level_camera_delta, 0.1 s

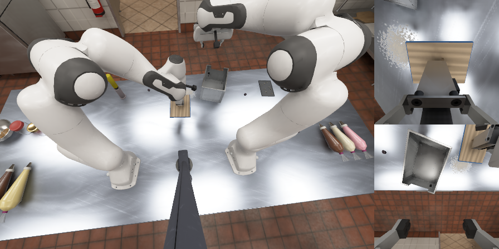R 134 545 720, 0 100 0, -99 0 -11, 80. L -50 759 533, 0 100 0, 1 0 -100, 64. Camera 889, 0 92 39, 100 0 0

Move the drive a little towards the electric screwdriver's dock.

L500500501500500500460
